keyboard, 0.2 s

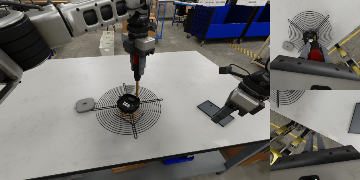R 274 322 241, -30 95 1, 69 21 69, 14. L 10 226 392, 1 100 0, 62 0 -78, 35. Base. Head 0 40. Camera 1248, 0 64 77, 100 0 0

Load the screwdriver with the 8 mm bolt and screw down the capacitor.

R> d18 r9 s9 k2 e8 l11 L> a8 f7 w5 x10
